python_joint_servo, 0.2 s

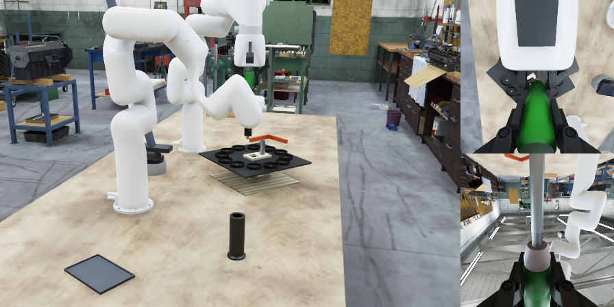R joints -4 -7 5 143 84 97 44, 380 -71 321, -17 98 0, -98 -17 0, 28. L joints 32 10 22 80 -4 91 -26, 380 -72 384, 1 0 -100, -99 -17 -1, 34. Camera 630 -1581 596, -19 94 -29, 98 21 2
right.servo_j([-0.064, -0.126, 0.082, 2.490, 1.464, 1.690, 0.769])
right.gripper.move(0.028)
left.servo_j([0.564, 0.168, 0.388, 1.401, -0.071, 1.590, -0.454])
left.gripper.move(0.034)

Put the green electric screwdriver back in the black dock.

right.servo_j([-0.064, -0.126, 0.082, 2.490, 1.464, 1.689, 0.772])
right.gripper.move(0.000)
left.servo_j([0.565, 0.168, 0.389, 1.398, -0.072, 1.592, -0.453])
left.gripper.move(0.000)
